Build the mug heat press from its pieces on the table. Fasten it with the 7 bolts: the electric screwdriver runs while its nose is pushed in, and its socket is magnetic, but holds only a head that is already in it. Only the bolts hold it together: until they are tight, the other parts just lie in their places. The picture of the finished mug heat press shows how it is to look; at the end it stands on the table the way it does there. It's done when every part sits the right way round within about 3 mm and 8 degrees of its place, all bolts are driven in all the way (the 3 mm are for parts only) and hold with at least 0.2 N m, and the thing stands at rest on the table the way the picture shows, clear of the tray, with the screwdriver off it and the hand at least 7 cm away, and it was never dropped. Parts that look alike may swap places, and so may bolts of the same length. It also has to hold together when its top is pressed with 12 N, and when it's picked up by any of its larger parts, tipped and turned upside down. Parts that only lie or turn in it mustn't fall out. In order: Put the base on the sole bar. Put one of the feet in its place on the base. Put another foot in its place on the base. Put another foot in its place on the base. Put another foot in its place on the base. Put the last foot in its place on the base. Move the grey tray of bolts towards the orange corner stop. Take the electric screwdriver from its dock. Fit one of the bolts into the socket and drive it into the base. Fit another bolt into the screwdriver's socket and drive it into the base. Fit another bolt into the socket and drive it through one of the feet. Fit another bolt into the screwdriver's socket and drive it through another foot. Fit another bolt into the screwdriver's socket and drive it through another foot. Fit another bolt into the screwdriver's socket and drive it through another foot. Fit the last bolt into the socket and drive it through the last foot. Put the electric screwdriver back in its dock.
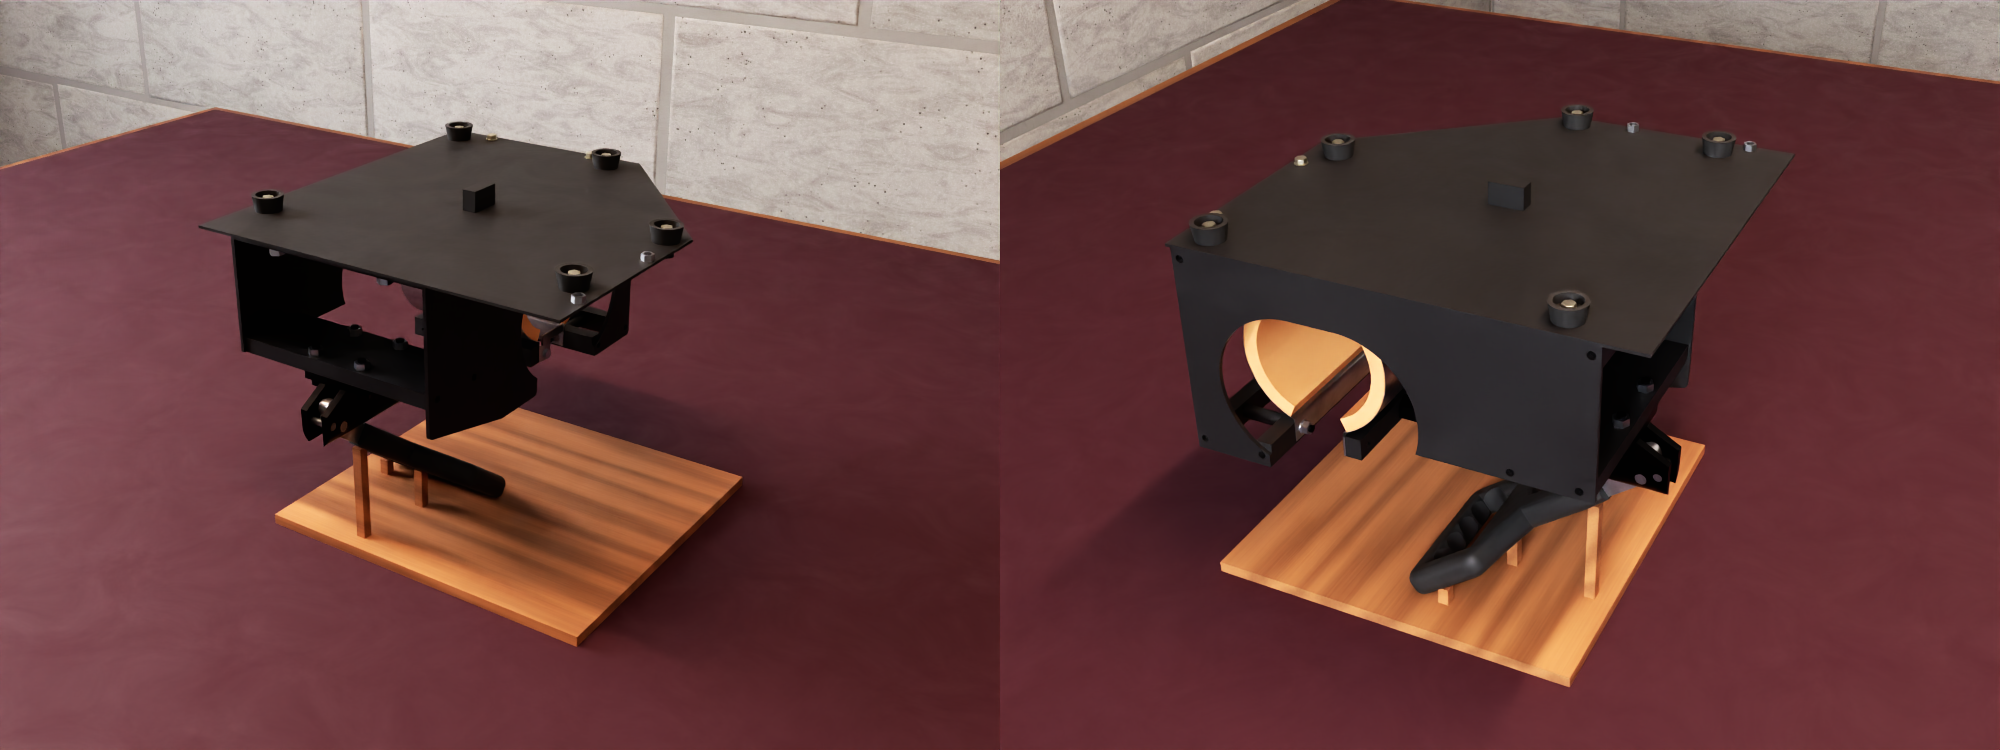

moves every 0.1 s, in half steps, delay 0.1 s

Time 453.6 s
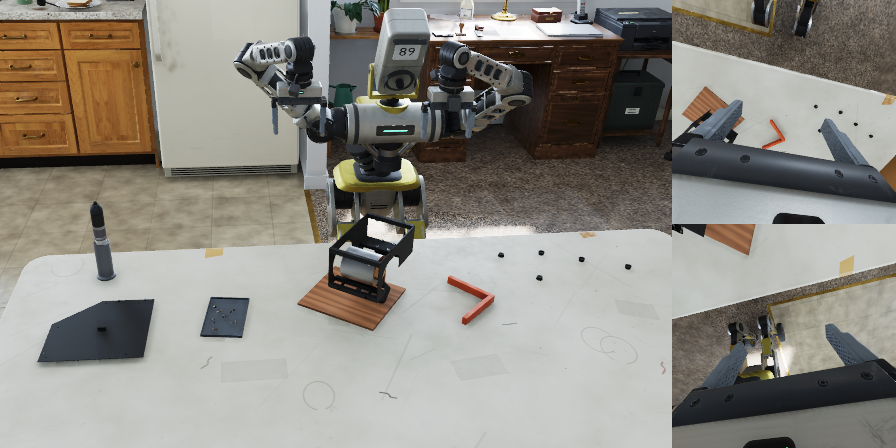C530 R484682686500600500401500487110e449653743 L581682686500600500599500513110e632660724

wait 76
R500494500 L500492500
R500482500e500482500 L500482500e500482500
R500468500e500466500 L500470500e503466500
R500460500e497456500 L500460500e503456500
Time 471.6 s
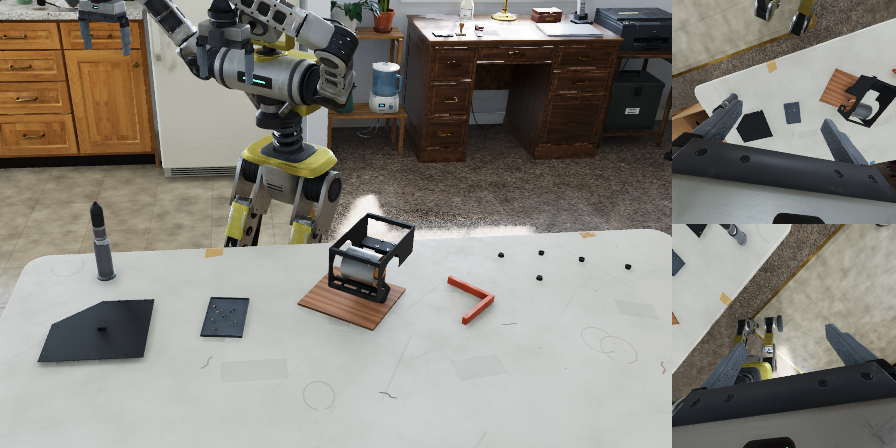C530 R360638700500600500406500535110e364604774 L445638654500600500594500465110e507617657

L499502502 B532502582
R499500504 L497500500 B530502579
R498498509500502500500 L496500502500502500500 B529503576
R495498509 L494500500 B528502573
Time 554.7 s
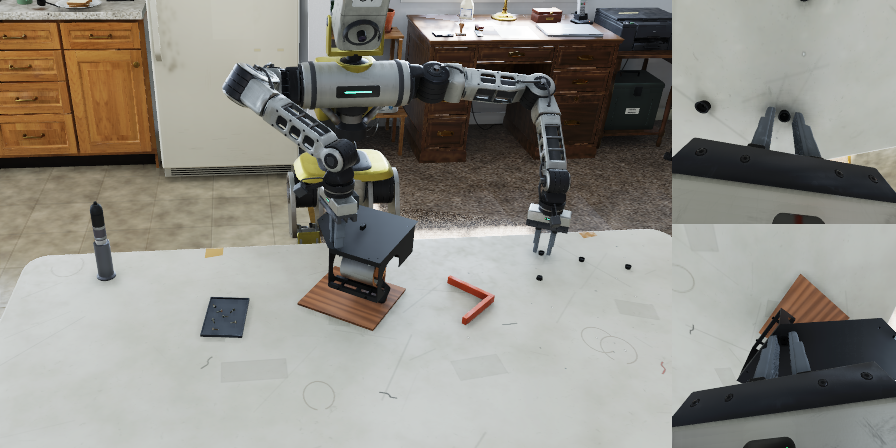C530 R510714598500600500463500593015e456636640 L654760671500600500407500536026e649665731

R500500500
hold
hold
R500500500500500500514 L500500500500500500474
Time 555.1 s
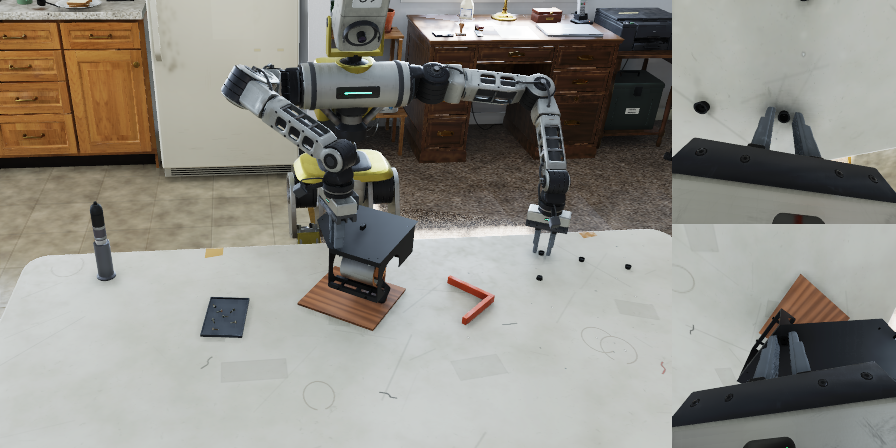C530 R510714598500600500463500593015e455637640 L654761671500600500407500536026e649666731

R500500500500500500509
hold
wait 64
R500496500 L500496500
R502484501 L502484501
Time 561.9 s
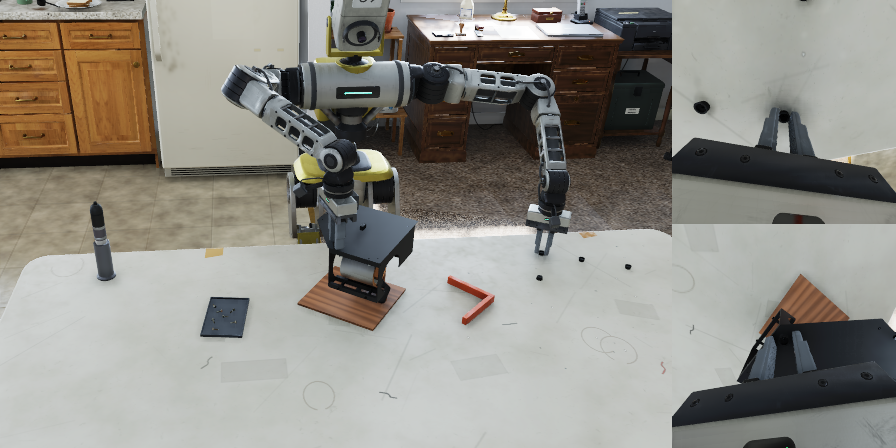C530 R510714598500600500463500593024e455637640 L654761671500600500407500536015e649666731

R497472503 L496470499500502500500
R487464510501502498500 L479460490500506500500
R470462517502504494500 L457456477500510500500
R450468528503508490500 L433454467500516500500
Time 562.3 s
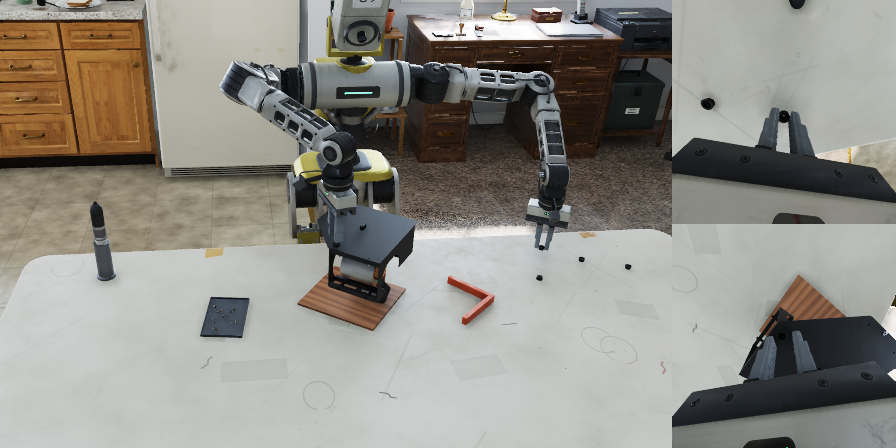C530 R509709599501600500464500593024e453634642 L652755671500600500408500538015e649664733

R431472539504512485500 L419452460500520500500
R418474548506512484500 L411454459500522500500
R412474551507512482500e387498559 L410456458500524500500e499502455
R412474551507514482500 L408454454500524500500
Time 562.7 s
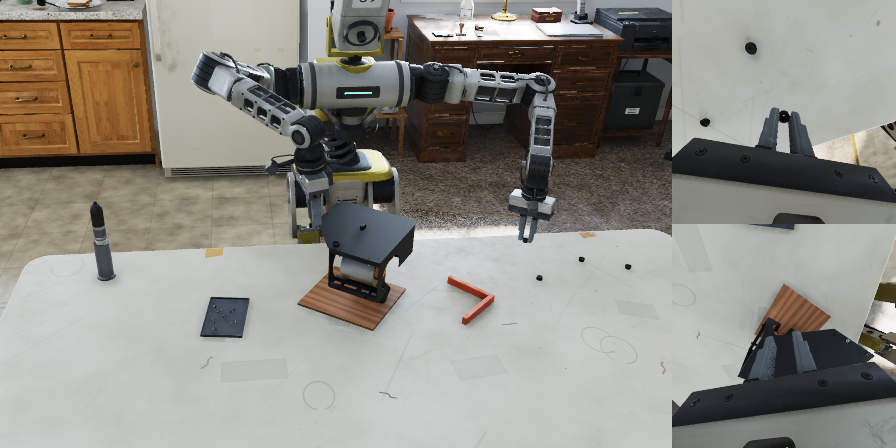C530 R495702607511599503471501596024e434631649 L636745663500600500414500550015e649665729

R415474551506514484500e395532571 L409452452500524500500
R415474551506512484500 L408454457502524501500
R419474547504512483500 L407452458502522501500
R428474539504510485500 L406450457500522500500
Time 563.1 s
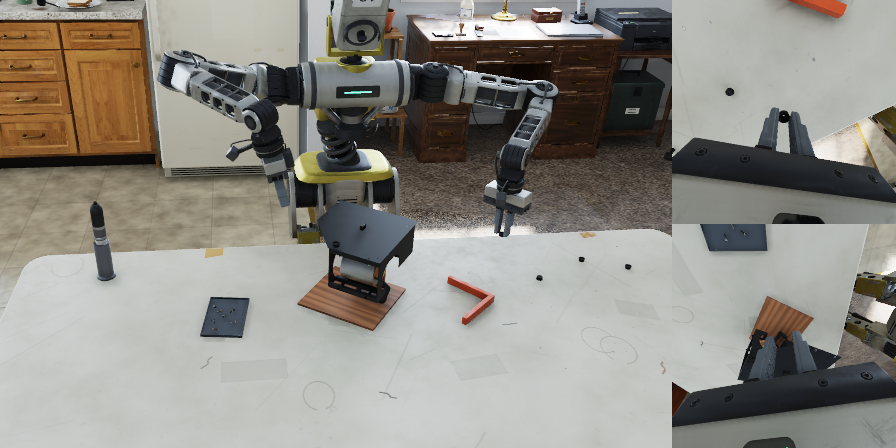C530 R477696618524597505480500598024e411637665 L617735653500600500424500565015e648666716

R442478532503508490500 L404450456500524500500
R458486522502506494500 L404450453500524500500e465490411
R470492514501504496500 L404450453500524500500
L404452453499524502500
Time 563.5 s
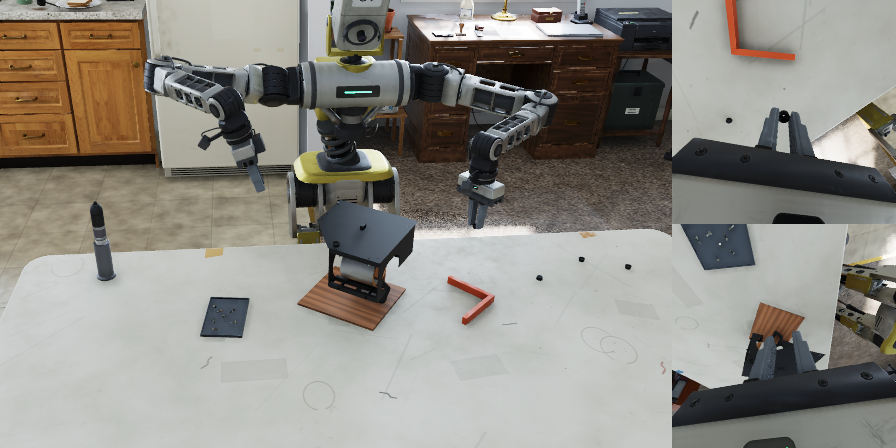C530 R465692625532595504486500599024e400644678 L599726645500600500435500576015e643666698

L405454451499524502500
L409454452500524500500
R500500500 L414456456500522500500
L419458463499520502500
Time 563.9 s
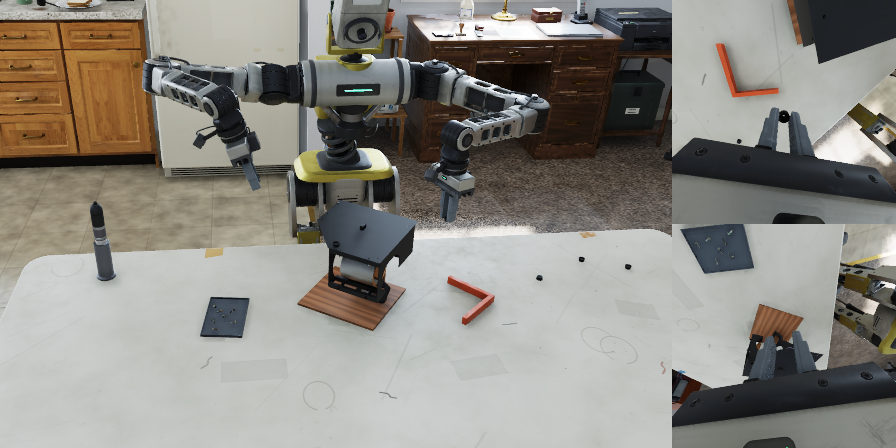C530 R462691626534594504487500599024e399645680 L576714633500600500451500587015e631663680

L423462467499520502500
L432468472500518500500
L444480476500514500500
L463502485500508500500
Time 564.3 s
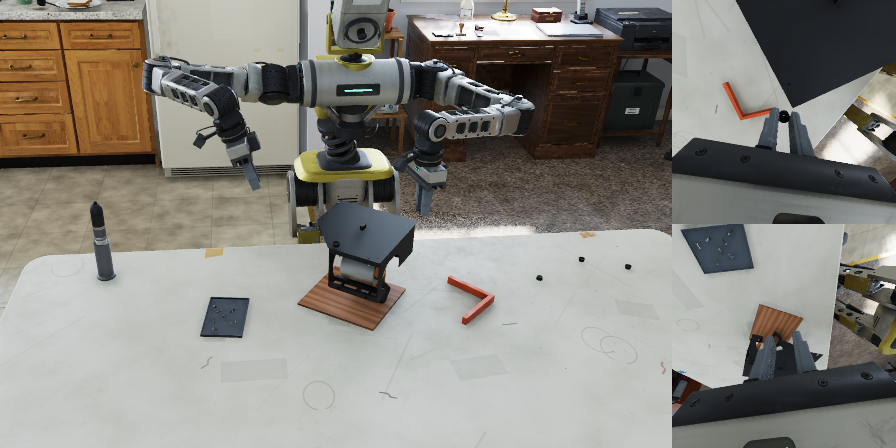C530 R462691626534594504487500599024e399645680 L559706626500600500465500594015e617660668

L481516492499504502500
hold
hold
L500500500500500500500
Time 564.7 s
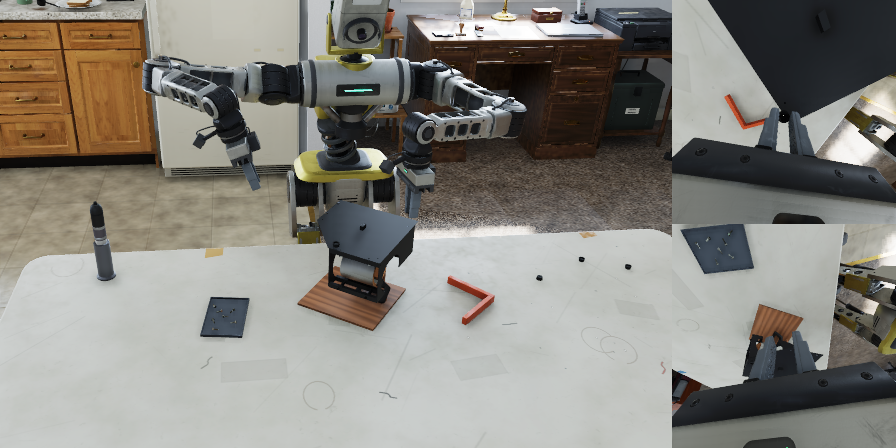C530 R462691626534594504487500599024e399645680 L554707623500600500469500595015e613660665

hold
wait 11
L498504499
L494516498
L491524498
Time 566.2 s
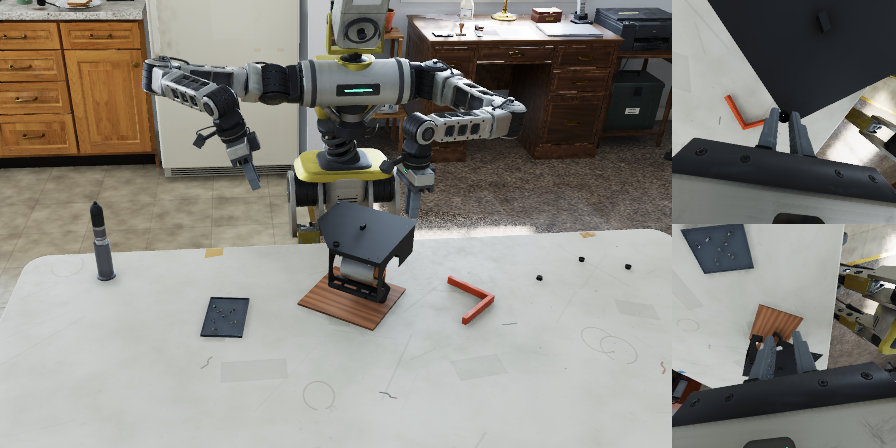C530 R462691626534594504487500599024e399645680 L554708623500600500469500595015e613660665

L494522498
L498518499
L497514500
L497510500
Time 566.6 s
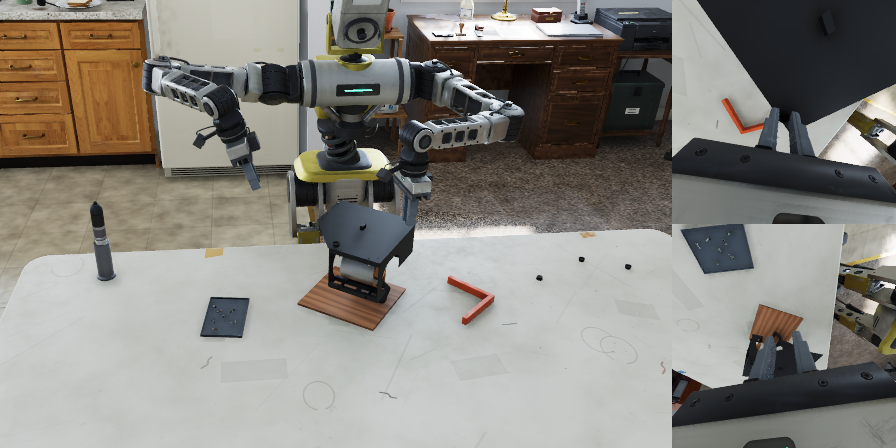C530 R462691626534594504487500599024e399645680 L553712623500600500469500595015e612662664

L497506500
L499504502
hold
L500500500500500500514
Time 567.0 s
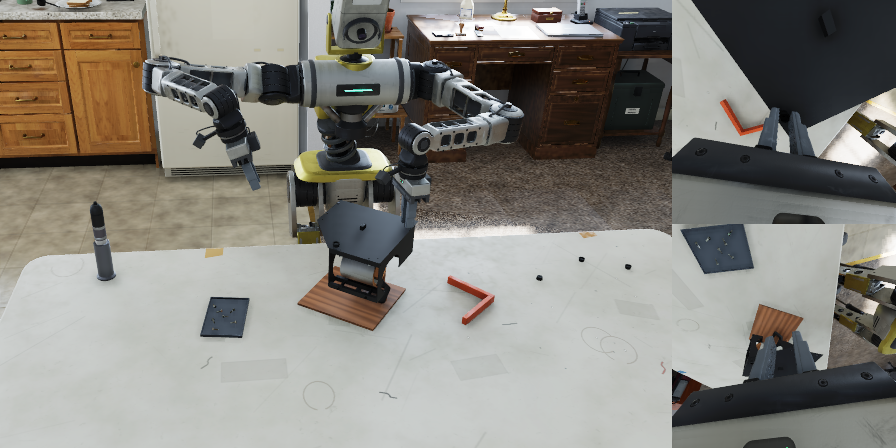C530 R462691626534594504487500599024e399645680 L552713623500600500469500595015e612663664

L500500500500500500509
hold
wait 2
L501500498500500500505
hold
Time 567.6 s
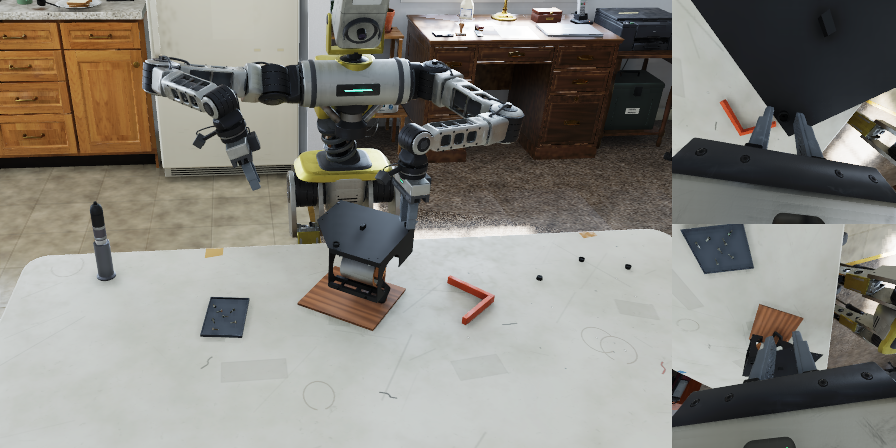C530 R462691626534594504487500599024e399645680 L552713623499600500469500595029e612663664

hold
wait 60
L499490502
L499476502
L512474502500496500500
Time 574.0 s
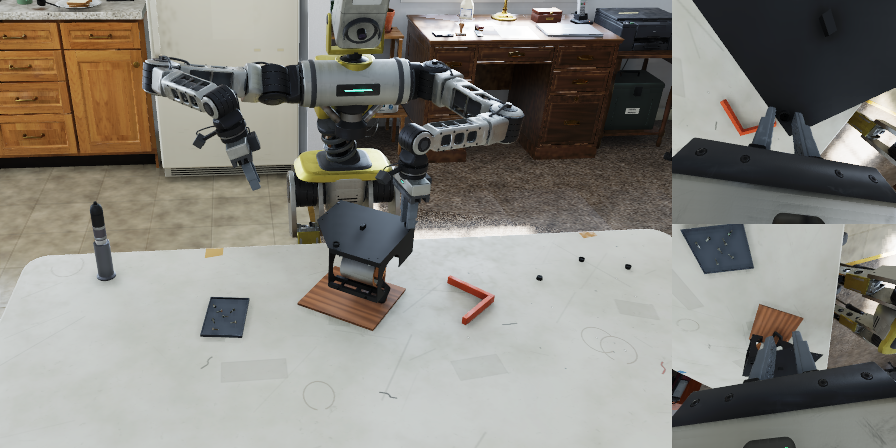C530 R462691626534594504487500599024e399645680 L552713623500600500469500595024e612663664

L535482506500490500500
L565502513501484498500
L588522517500478500500
L600536519500474500500
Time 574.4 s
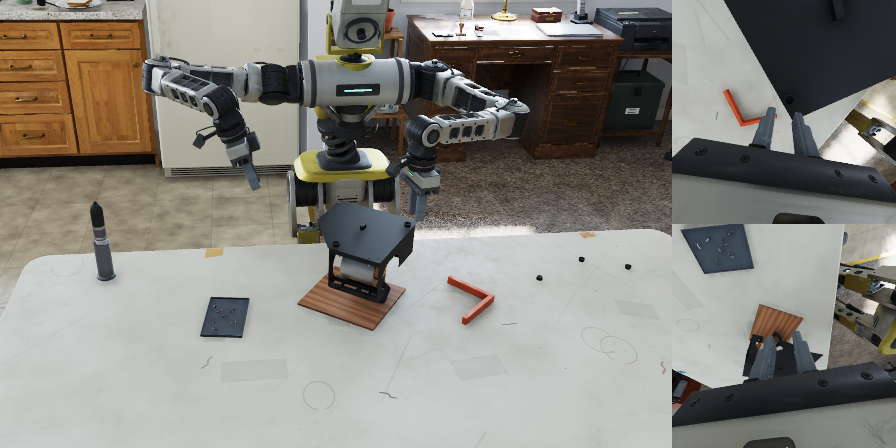C530 R462691626534594504487500599024e399645680 L559709624500600500462500593024e617661668

L602538518500472500500
L601540517501472498500
L602544518501472498500
L604546520500470500500
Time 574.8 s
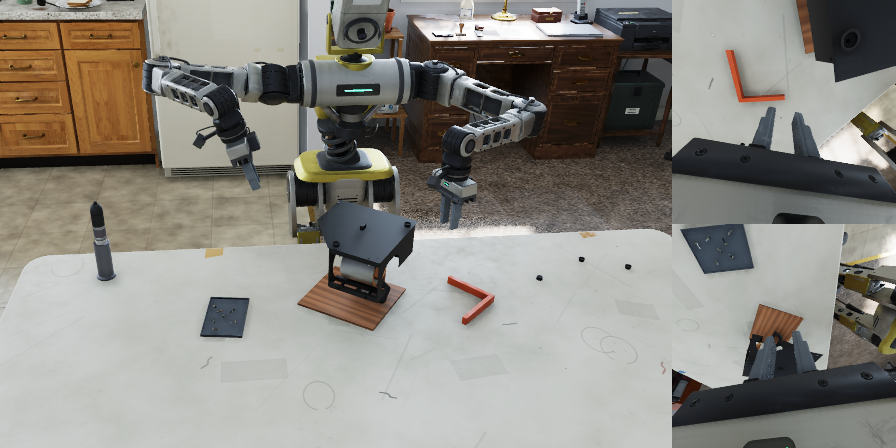C530 R462691626534594504487500599024e399645680 L581717628500600500444500583024e631665680

L607542519500470500500
L608540518500472500500
L608542518500472500500
L608542518500472500500
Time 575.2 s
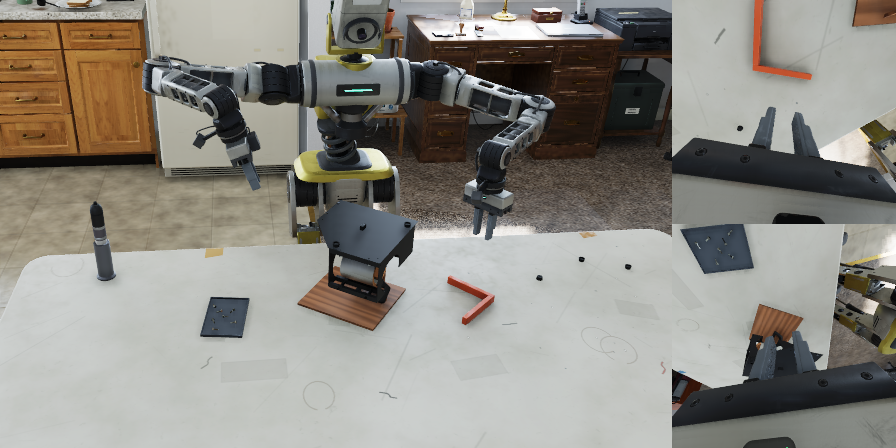C530 R462691626534594504487500599024e399645680 L604727633500600500428500569024e640668695

L607542519500472500500
L603542521500472500500
L600542521501472498500
L590542518501474498500
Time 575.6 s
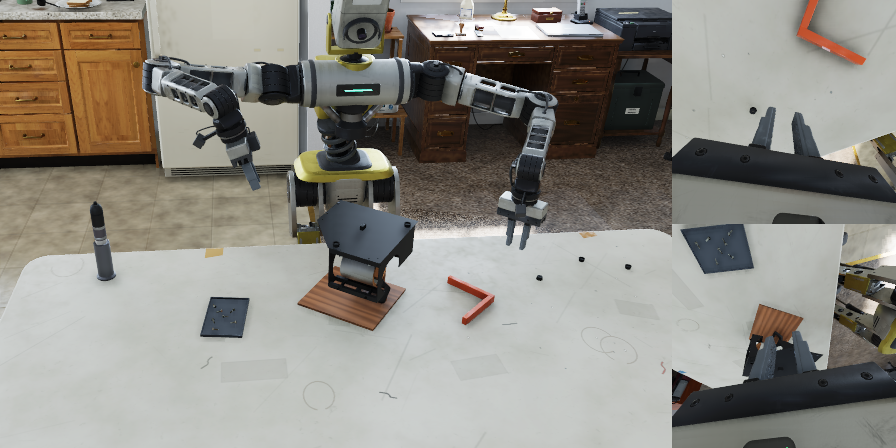C530 R462691626534594504487500599024e399645680 L627736637499600500415499552024e645669706

L575540513498480499500e504500514
L553538508498486499500
L532534506
L513526503500498500500
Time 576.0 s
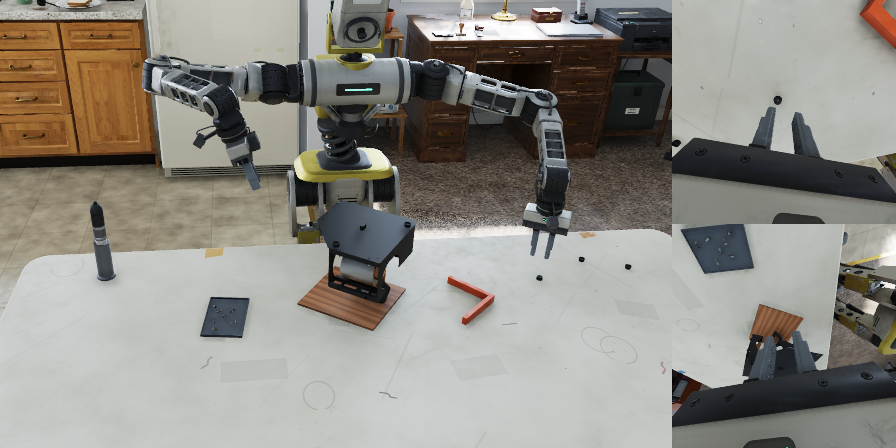C530 R462691626534594504487500599024e399645680 L643745640500600500408500539024e646669709

L504510501500498500500
hold
L498500499
hold
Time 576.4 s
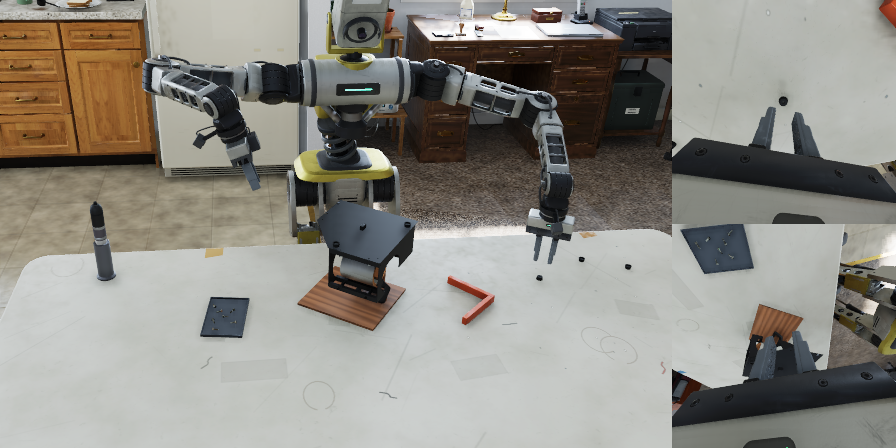C530 R462691626534594504487500599024e399645680 L645748640500600500407500537024e646670709

hold
hold
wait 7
L503512500
L504526498
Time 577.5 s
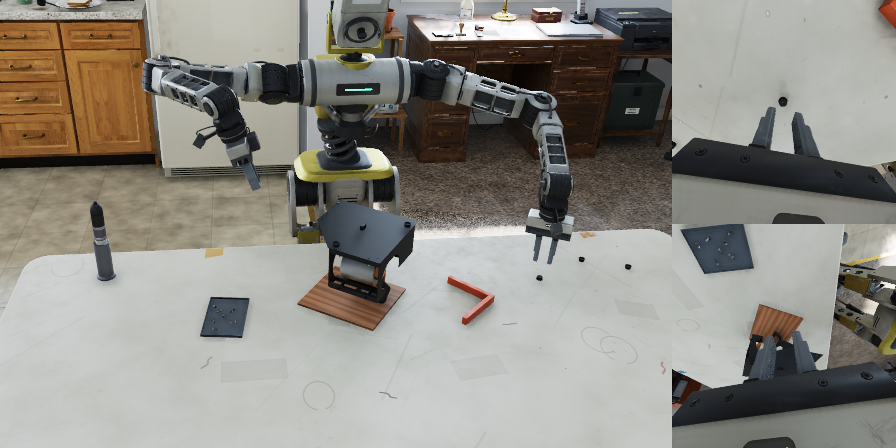C530 R462691626534594504487500599024e399645680 L644748640500600500407500537024e646670709

L504540498
L501546498
L499544502
L499536502
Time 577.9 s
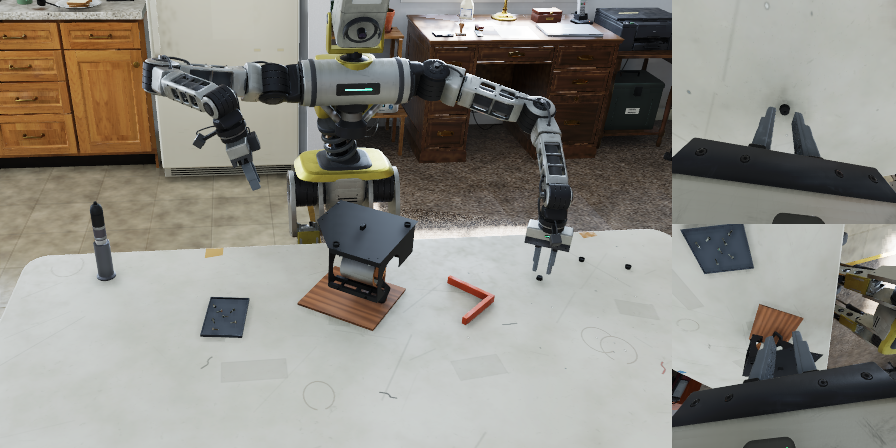C530 R462691626534594504487500599024e399645680 L645757640500600500407500537024e644673707

L500522500
L500510500
hold
L500502500
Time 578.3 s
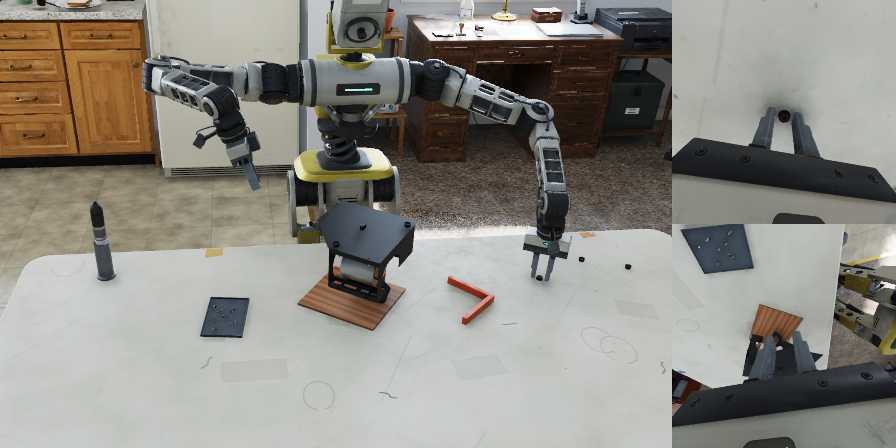C530 R462691626534594504487500599024e399645680 L645761640500600500407500537024e643676706

L500500500500500500476
hold
L501500498
hold
hold
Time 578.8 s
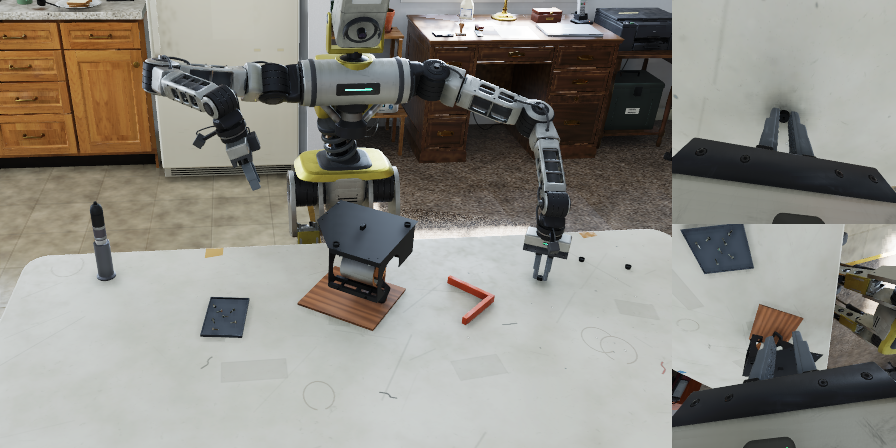C530 R462691626534594504487500599024e399645680 L645761640500600500407500537014e643676705

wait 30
R502500501501502498500 L500498500
R512498502504506493500 L498488499
R524496502507512488500 L496476499
R541492501514522478500 L482462500499500507500
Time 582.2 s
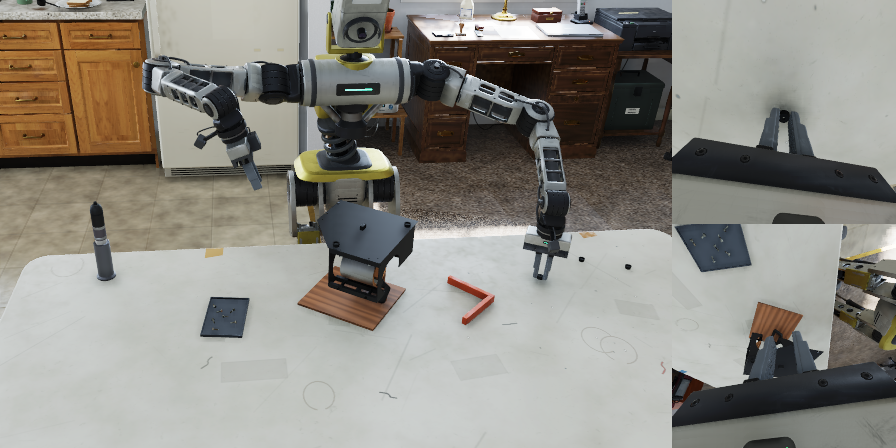C530 R464691626537593505490499600024e399645680 L645759640500600500407500537014e643675706

R558486499519530469500 L464452499498500514500
R575482498529538459500 L441448495498498521500
R588480498538542451500 L421446491498496530500
R601480499549544445500 L410442492497496537500
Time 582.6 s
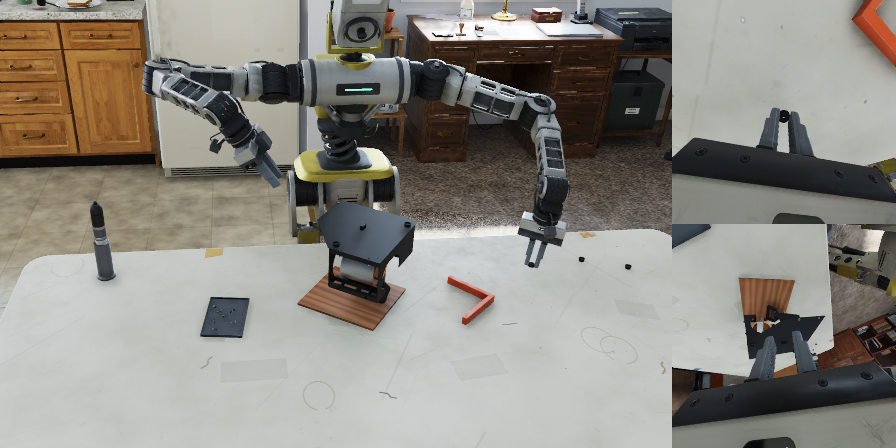C530 R477688626560579509512480597024e399646678 L635749639488599498407489536014e645672708

R611476499556544440500 L401436493495496540500
R611470499562538439500 L399434493496496541500
R603466498565532442500e522516461 L397434492498496540500
R598470499565524445500 L398434487498498540500e500494494
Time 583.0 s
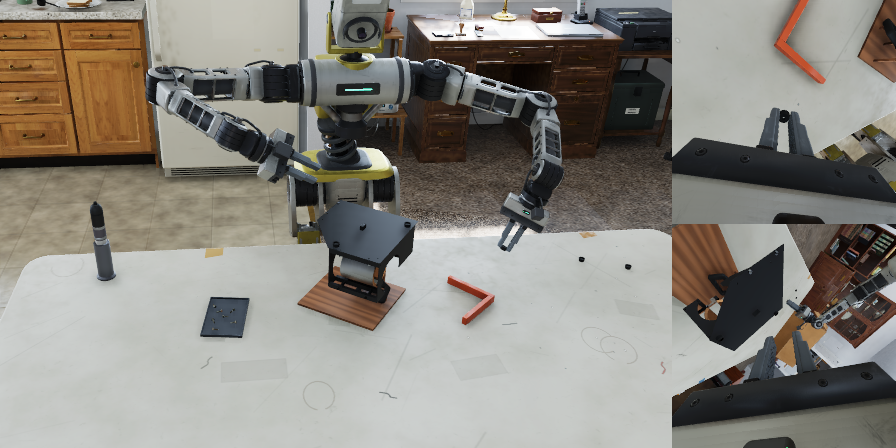C530 R500682626590542513520435574024e402649672 L614735637460592495413464534014e646671710

R591474501561516449500 L402432486496498541500
R580480502549508460500 L405428485496496541500
R567488501534504472500 L404428490499496541500
R551494504519502484500 L404428490499498541500
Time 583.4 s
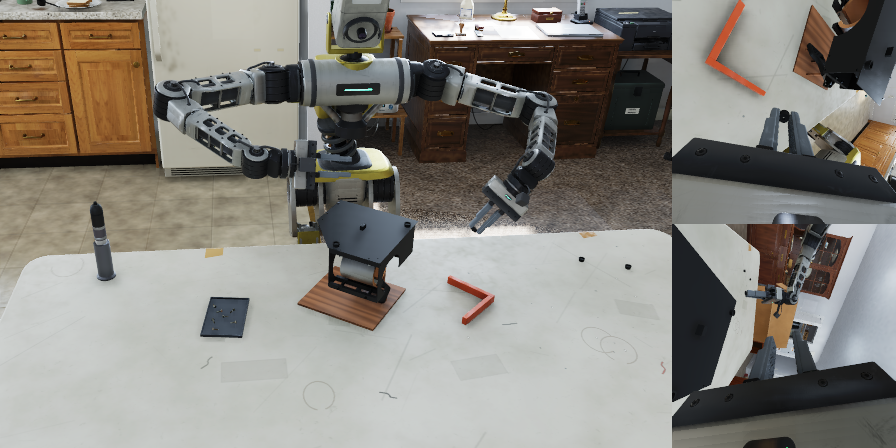C530 R519678626599506513500408540024e408654662 L593720634435576492426441533014e646670709

R536500504509500492500 L405432488498498540500
R517500504503500497500 L406434491498498540500
R506500502 L406432491499498541500
L407430492498498543500e491514479
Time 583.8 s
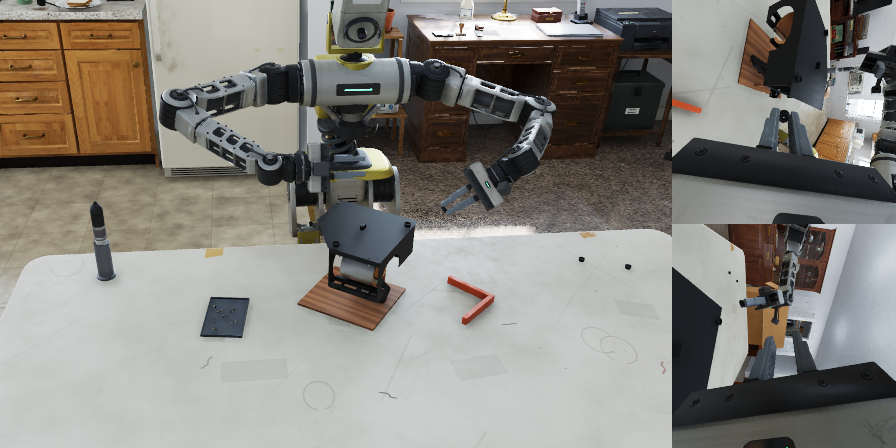C530 R525677627599500513496406534024e413658658 L573706632416554490446422533014e644673706

L410432492498498540500
L413432492498498540500
L413430492499498541500
L416436492499498538500
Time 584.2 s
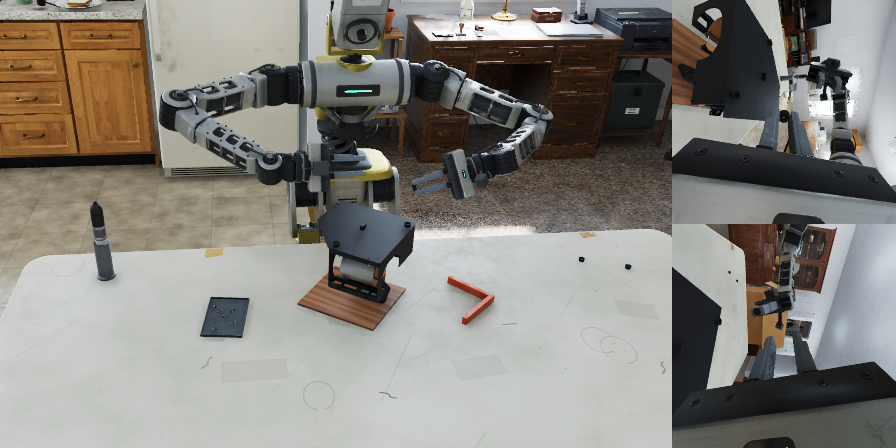C530 R525677627599500513496406534024e412658658 L553691630404526488471410534014e642677701

L421444491500498534500
L427452491499500526500
L433462493499500520500
L448476493
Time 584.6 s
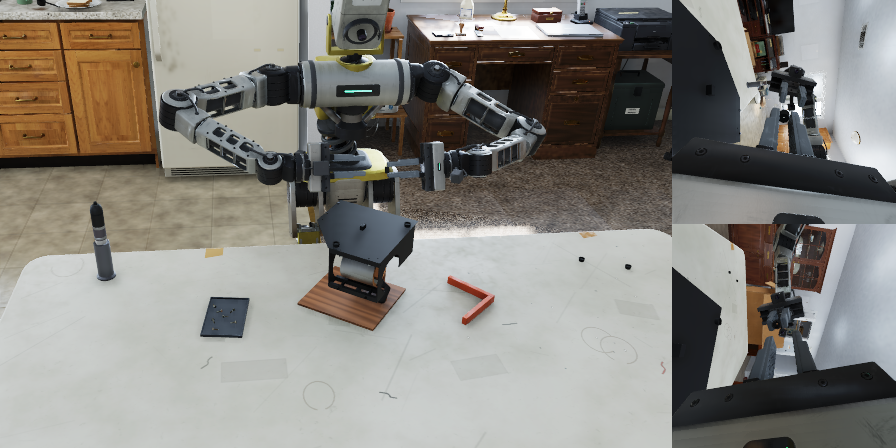C530 R525677627599500513496406534024e412658658 L537679628401504488492406534014e636683693

L465492494500498506500
L483498496
hold
hold
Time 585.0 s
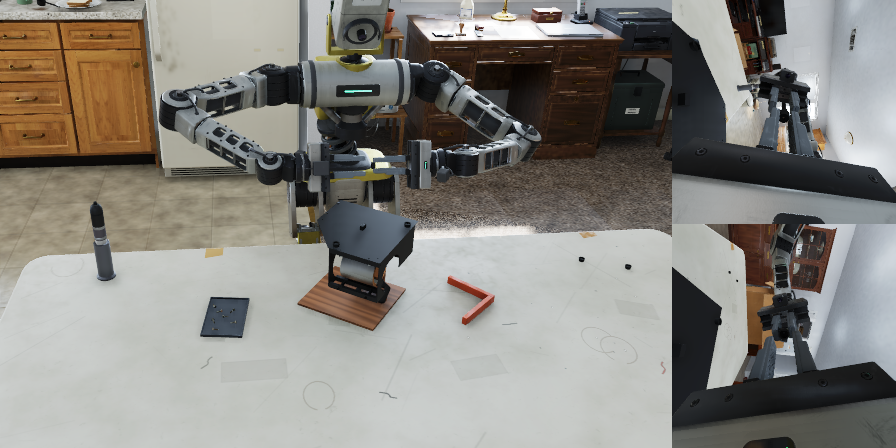C530 R525677627599500513496406534024e412658658 L530677627401500487496406534014e632686689

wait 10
R506500500
R517500501
R521500502
R520500504
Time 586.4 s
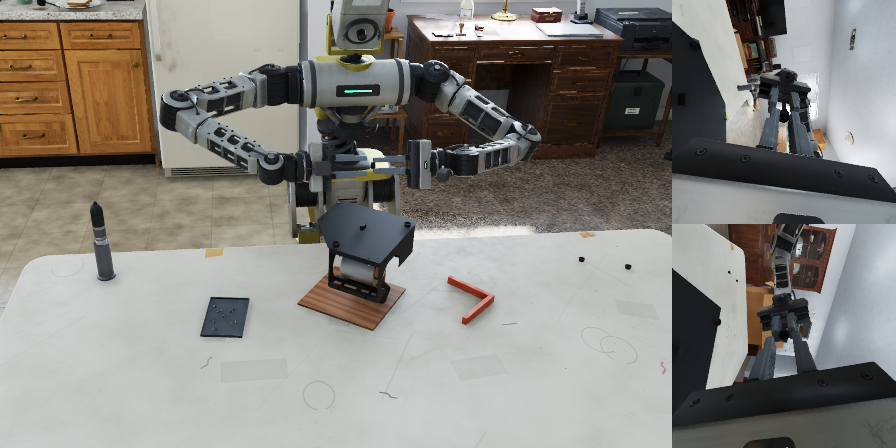C530 R527677627599500513496406534024e413658657 L530677627401500487496406534014e632686689

R516500503 L499500502
R512500502e509496492
R509500502
hold
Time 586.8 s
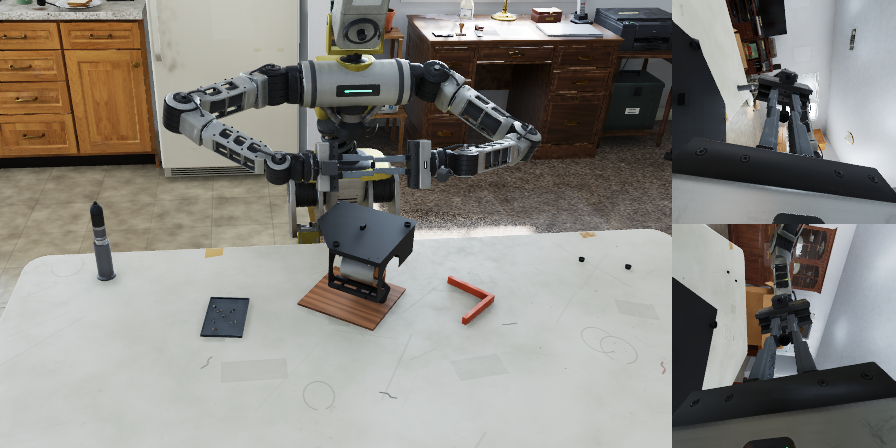C530 R530677627599500513496406534024e415658655 L530677628401500487496406534014e632685689

hold
R503500503500500500476
hold
hold
